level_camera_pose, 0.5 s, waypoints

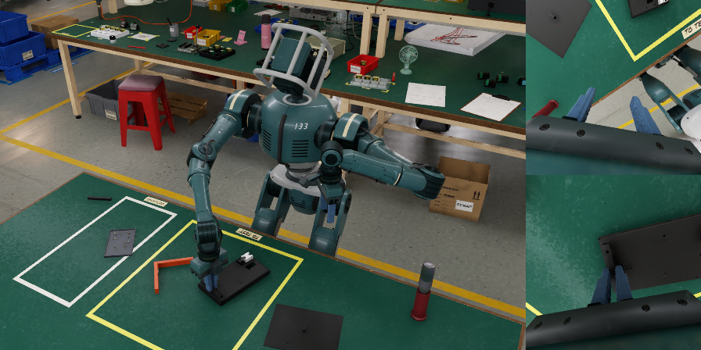R -170 1157 1195, 0 100 -1, 73 0 69, 10. L 190 956 1302, 0 100 0, -19 0 98, 60. Base. Camera 1202, 0 53 85, 100 1 0
R458789549500600499573500569010 L548739575500600500481500598060 B500500500

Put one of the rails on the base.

R458791549500600499573500569000
